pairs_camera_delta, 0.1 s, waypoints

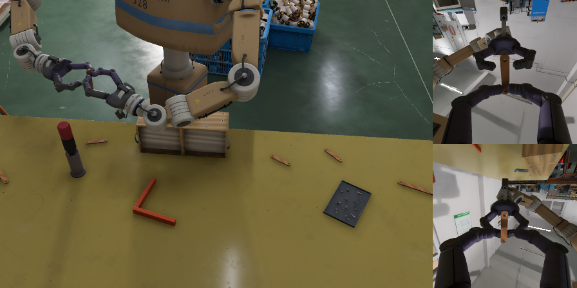R -379 -187 1250, 88 35 -34, 48 -61 63, 30, tips 0 -24 130, 0 23 131. L -365 -200 1226, -83 -55 11, -48 61 -63, 6, tips 0 12 130, 0 -10 130. Base. Camera 1781, 1 -71 -70

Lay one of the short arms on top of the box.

R: position x=+1 y=+0 z=+0 grip=+1 thumb thumb_x=+0 thumb_y=+0 thumb_z=+1 index index_x=+0 index_y=+1 index_z=+0 | L: position x=+0 y=+0 z=+0 grip=-6 thumb thumb_x=+0 thumb_y=-5 thumb_z=-3 index index_x=+0 index_y=+8 index_z=-4 | base forward=+0 left=+0 turn_left=-0.1
